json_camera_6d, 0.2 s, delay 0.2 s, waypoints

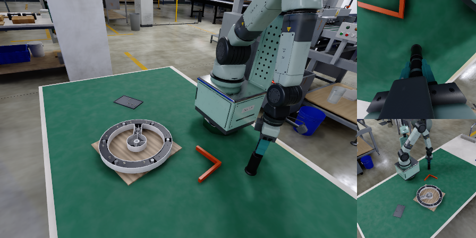R 305 107 717, -7 81 58, 38 -52 77, 29. Camera 616, 6 -81 -58
{"arm": {"position": [0.305, 0.107, 0.717], "rotation": [-0.922, -0.273, 0.274, 0.381, -0.518, 0.766], "gripper": 0.029}}

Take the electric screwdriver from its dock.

{"arm": {"position": [0.305, 0.106, 0.718], "rotation": [-0.922, -0.273, 0.275, 0.382, -0.518, 0.765], "gripper": 0.000}}
